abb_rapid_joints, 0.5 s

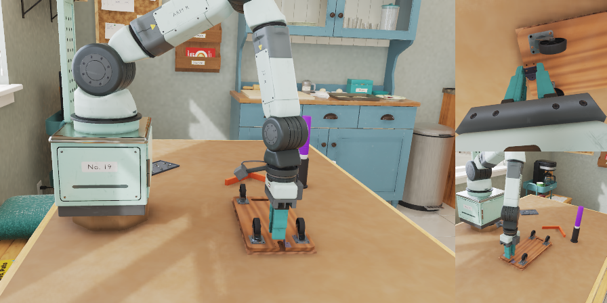R joints 12 53 -17 114 45 20 -64, 385 -216 51, 0 1 -100, 3 100 1, 22. Camera 144 -1026 453, 14 95 -26, 99 -14 4
MoveAbsJ [11.9,53.3,-17.4,113.8,45.5,19.8,-64.4], vmax, fine, tool0;
g_MoveTo 22.0;

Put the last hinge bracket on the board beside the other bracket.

MoveAbsJ [13.5,56.0,-15.4,112.4,46.4,17.9,-64.9], vmax, fine, tool0;
g_MoveTo 0.0;
